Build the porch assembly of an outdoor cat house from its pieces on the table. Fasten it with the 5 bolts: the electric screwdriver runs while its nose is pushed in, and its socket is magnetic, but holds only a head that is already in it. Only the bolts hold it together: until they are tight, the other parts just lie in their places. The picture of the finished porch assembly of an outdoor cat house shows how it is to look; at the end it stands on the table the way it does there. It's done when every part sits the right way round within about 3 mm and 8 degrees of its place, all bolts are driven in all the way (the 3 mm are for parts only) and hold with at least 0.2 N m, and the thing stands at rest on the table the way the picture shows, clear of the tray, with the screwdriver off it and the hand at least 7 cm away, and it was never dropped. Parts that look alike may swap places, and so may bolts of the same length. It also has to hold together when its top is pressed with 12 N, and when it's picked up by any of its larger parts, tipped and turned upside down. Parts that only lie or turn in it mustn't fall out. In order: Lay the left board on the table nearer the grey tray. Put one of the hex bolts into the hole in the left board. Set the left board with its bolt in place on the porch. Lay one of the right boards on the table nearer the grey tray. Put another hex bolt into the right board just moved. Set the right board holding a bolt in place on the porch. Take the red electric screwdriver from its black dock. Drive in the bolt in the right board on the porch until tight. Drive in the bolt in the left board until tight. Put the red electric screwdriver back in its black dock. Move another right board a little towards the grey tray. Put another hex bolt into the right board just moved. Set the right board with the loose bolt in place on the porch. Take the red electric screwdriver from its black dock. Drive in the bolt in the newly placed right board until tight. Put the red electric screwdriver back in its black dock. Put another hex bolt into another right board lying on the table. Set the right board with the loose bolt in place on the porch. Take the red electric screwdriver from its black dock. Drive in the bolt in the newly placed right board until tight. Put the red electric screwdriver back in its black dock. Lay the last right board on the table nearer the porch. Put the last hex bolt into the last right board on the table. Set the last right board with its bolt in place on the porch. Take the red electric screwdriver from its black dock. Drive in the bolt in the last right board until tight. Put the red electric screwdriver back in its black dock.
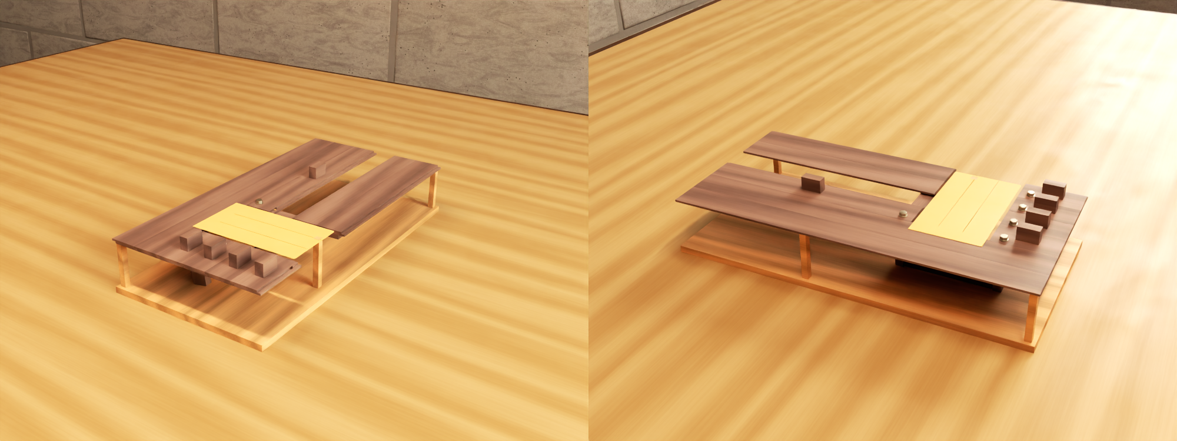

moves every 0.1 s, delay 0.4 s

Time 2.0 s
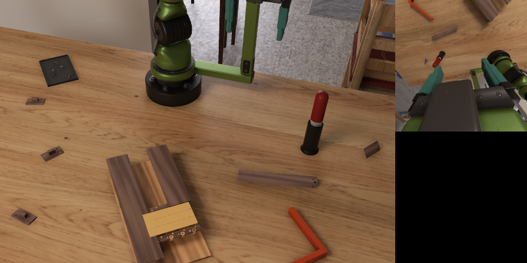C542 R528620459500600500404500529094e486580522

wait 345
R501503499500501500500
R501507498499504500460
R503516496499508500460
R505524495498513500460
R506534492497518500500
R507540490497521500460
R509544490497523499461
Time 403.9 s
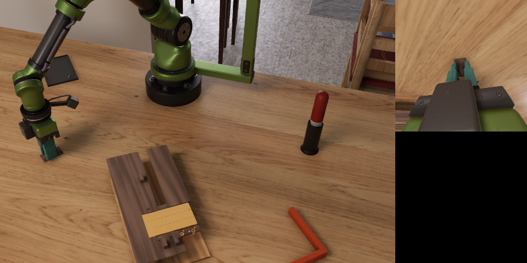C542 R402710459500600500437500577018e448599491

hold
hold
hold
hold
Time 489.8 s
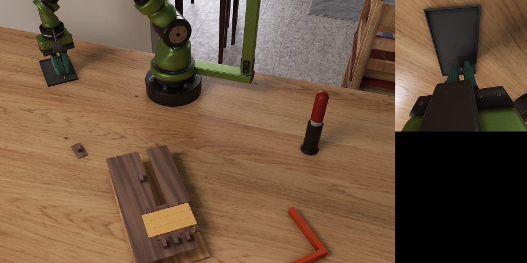C542 R392706547500600500583500555016e437595515

R501484500500470500500
R501488501500469500500
R501493501500469500500
R501496500500470500500
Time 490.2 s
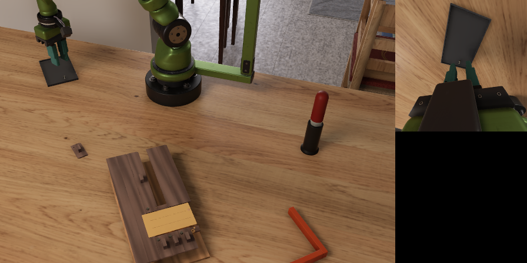C542 R392696547500600500556500583024e444589519

R501498500500470499500
R501498500500470499500e501499501
R501498500500469500500
R501499500500469500500e502499500
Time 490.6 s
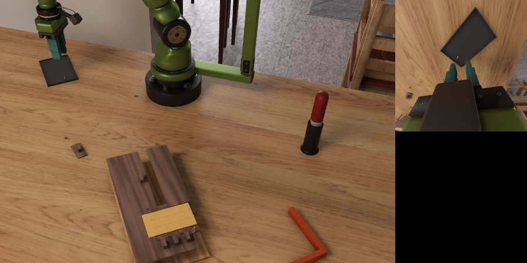C542 R392692547500600500514500599024e449587523

R501500501500470500500e500500498
R501502500500470500500
R501505500500469500500e497501498
R501509500500469500500
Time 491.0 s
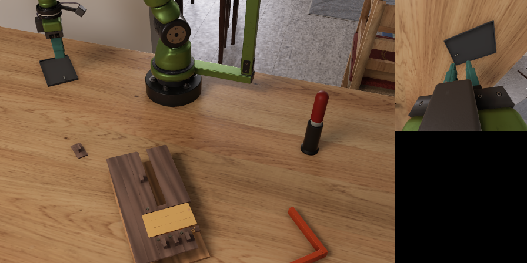C542 R393691547500600500468500595024e450586524

R501514500500469500500e491504496
R501517501500470500500
R501520501500472500500e487507497
R500521500500475500500e485508494
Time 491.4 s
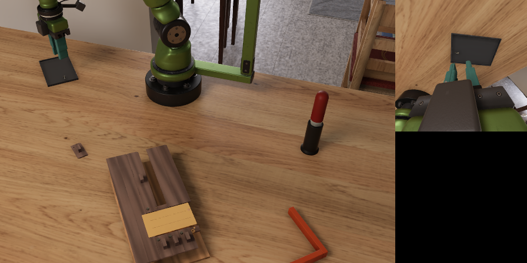C542 R393692547500600500430500571024e450586524

R500519499500480500500e486509492
R500516500500487500500
R500512500500494501500
R500507500
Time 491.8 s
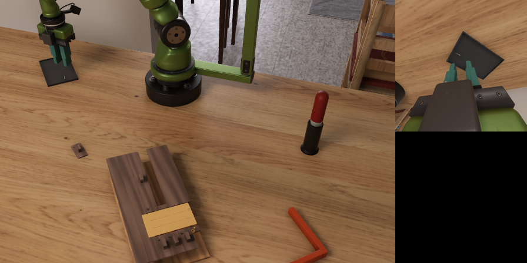C542 R394700547501600500406500535024e445588523

R501504500500500500500
hold
R500500500
hold
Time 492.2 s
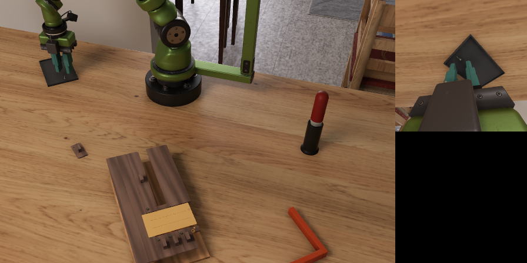C542 R394706547500600500402500519024e440592521

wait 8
R500500500500500500488
R499500500500497500500
R499500500500493500500e498502496
R499501500500489500500
R499501499500485500500e499501498
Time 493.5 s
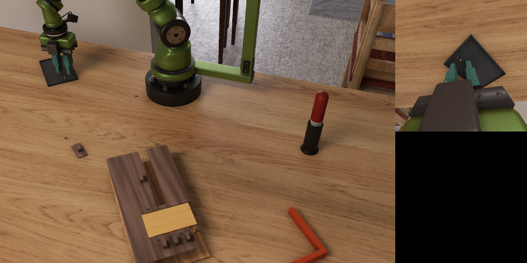C542 R394707547500600500402500519024e439592521

R499501500500483500500
R498501499500482500500
R498501499500482500500e499501498
R498500499500482500500
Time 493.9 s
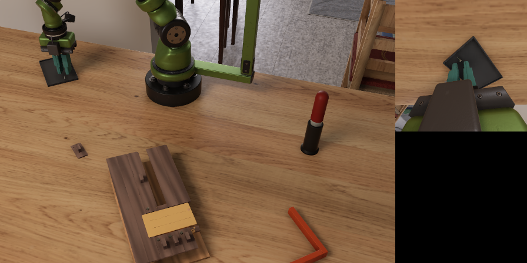C542 R393707547500600500400500504012e439592521

R498501499500483500500
R498501500500483500500
R499502500500487500500
R499503500500492500500
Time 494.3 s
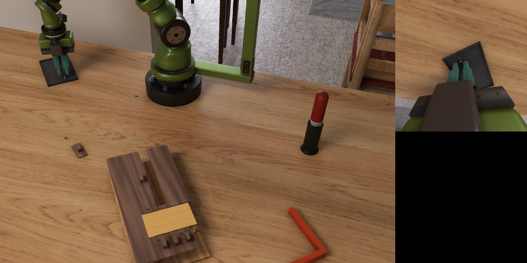C542 R393708547500600500403500477012e438593521

R500504500500496500500
R500505499
R500506499
R500506500
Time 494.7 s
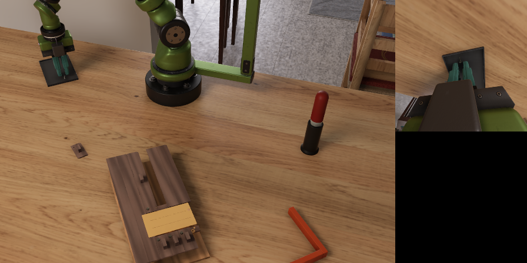C542 R392708547500600500409500459012e438593522

R500504501
R500500500
hold
hold
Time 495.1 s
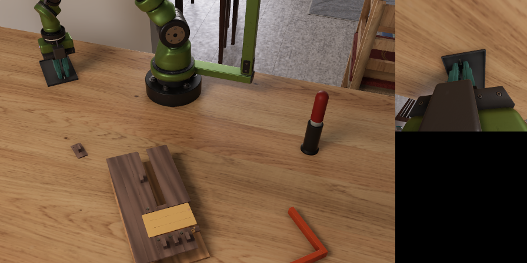C542 R392710546500600500410500457012e436594523

hold
hold
hold
hold
R500500500500500500488
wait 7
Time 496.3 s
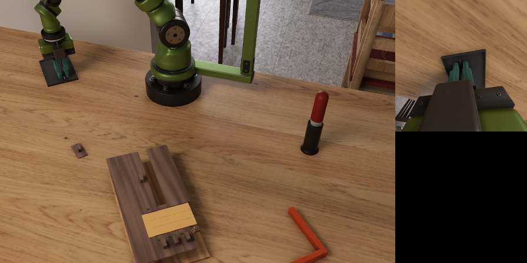C542 R392711546500600500410500457007e436594523

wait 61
R500498500
R501496500
R500493500e505497496
R500491499500501500500
R501490493498505499500
R502491488496511497500
R503493480494517496500
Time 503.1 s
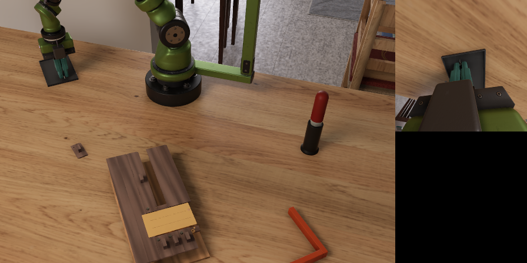C542 R392710546500600500410500457006e437593523

R505496474492523494500
R506498470491527492500
R506498468492528490500
R506498468493528488500
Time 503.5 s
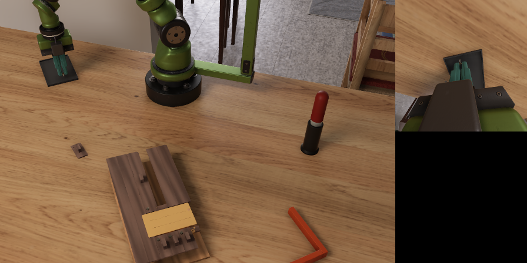C542 R392706544502600497406501465006e439592521

R506498469494527487500
R506498469495526486500
R506497469496525484500e493508486
R506497470497525483500
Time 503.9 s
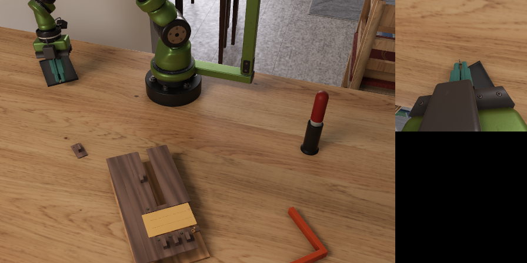C542 R395704530511598482401512507006e439593517

R507498470499524482500
R507498470501523480500
R507498470502523479500
R507497471504522479500
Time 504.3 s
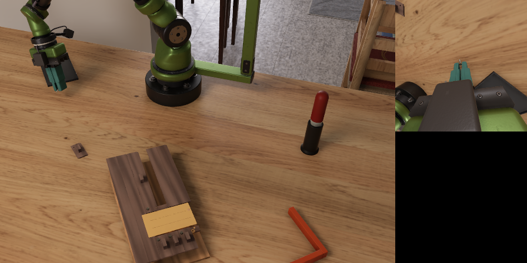C542 R397703518521593471413531538006e437595513

R506497472505521479500
R506497473507520478500
R507497473508519477500
R507497474509517477500
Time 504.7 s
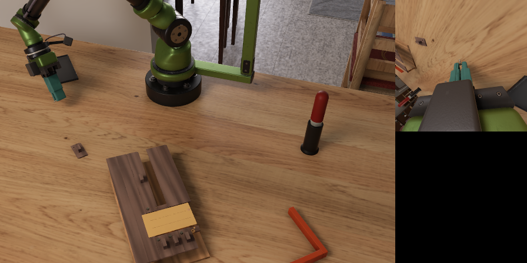C542 R401702503537585461449553567006e433601506

R506497474511516477500
R506497474513516477500e495518482
R506497474514515477500
R506497474515513477500
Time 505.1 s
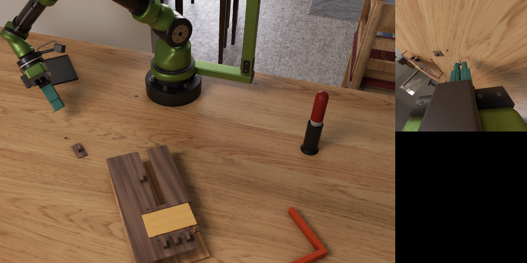C542 R403701493550576458484556582006e430605501

R507498474516512478500
R507500477515510480500
R506503480513508483500
R505508486509506488500
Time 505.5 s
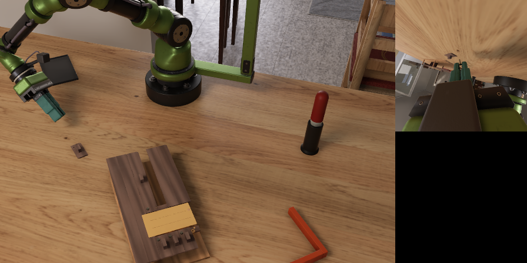C542 R406700482564564458521538590006e428613494

R505511491505504493500
R504510495502502497500
R503507498
R502504499
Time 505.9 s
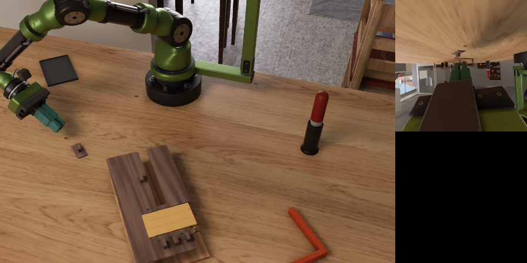C542 R409700471575553461542507591006e426621489

hold
hold
hold
hold
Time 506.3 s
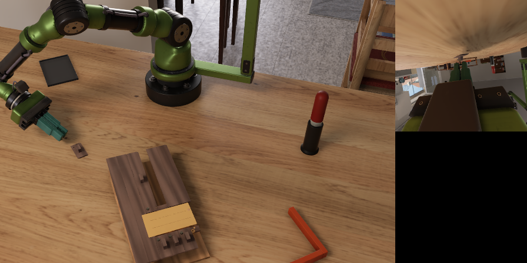C542 R411704469577549461545500589006e425625486

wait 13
R501501500
R502501499
R504501498
R505501498
R505501498
R504501498
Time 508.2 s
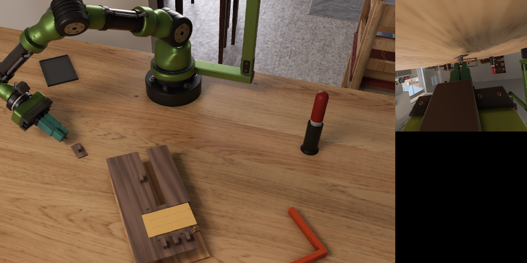C542 R411704469577550461545500589006e425625486

R504501498
R505501498
R505501498
R505501498
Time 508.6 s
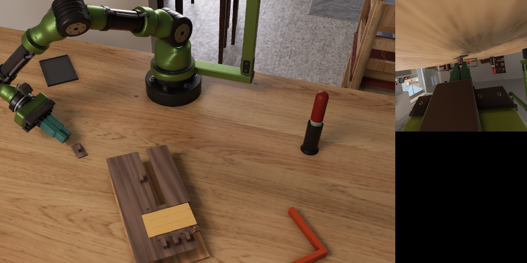C542 R413704468577550461545500589006e426624485

R505501497
R505501497e505501494
R504501497
R504501498
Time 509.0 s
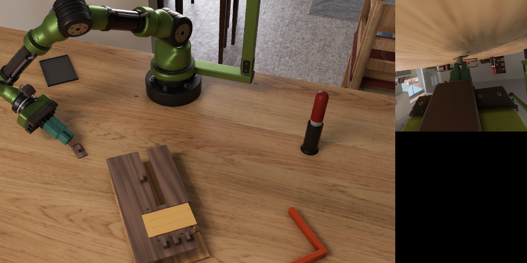C542 R415705467577550461545500589006e428624484

R504501498
R504501498
R503501499
R502502500
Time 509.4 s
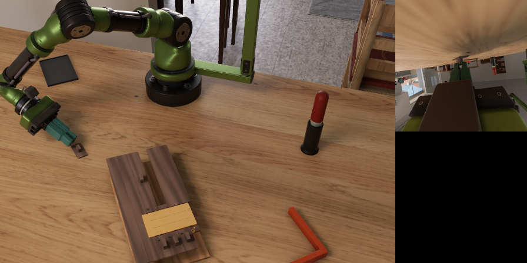C542 R417705466577550461545500589006e429624482

R501502500
R500502500
R500500500
hold
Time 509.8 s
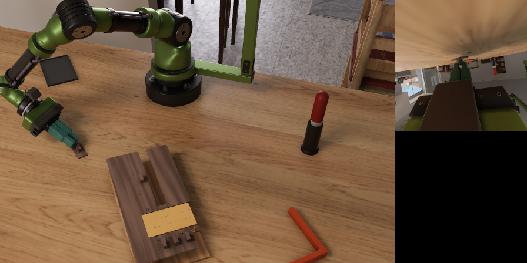C542 R418706465577550461545500589006e430624481

hold
hold
hold
hold
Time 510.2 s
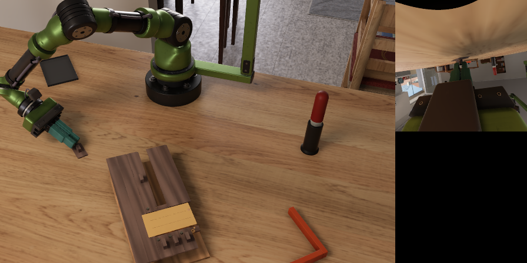C542 R419706465577550461545500589006e430624481

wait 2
R501500500
R502500499
R502500499
R502500499
hold
R500501499
R499501500
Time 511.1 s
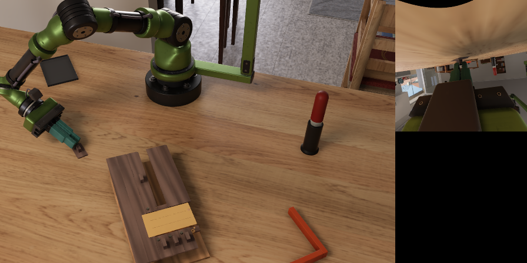C542 R419706465577550461545500589006e431624481

hold
R501500500
R501500499500500499500
R500500499499500498500
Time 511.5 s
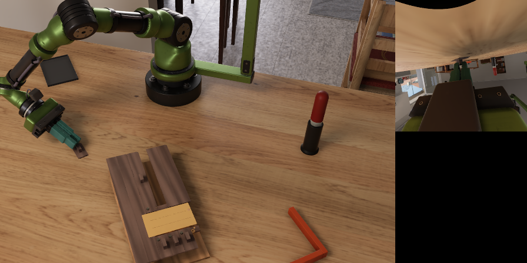C542 R419706465577550461545500589006e431624481

R500500500498500497500
R499500501498500496500
R499500501498500495500
R499500500498500495500
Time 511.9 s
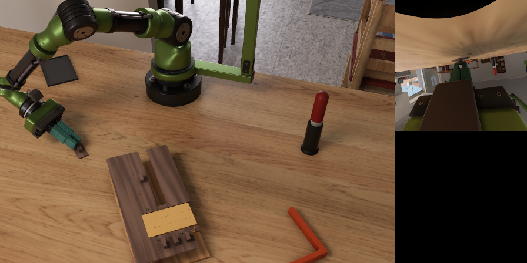C542 R420706464578548460545500589006e430624481

R500500500498500496500
R499500500498500496500
R499500500497500496500
R499500501498500496500
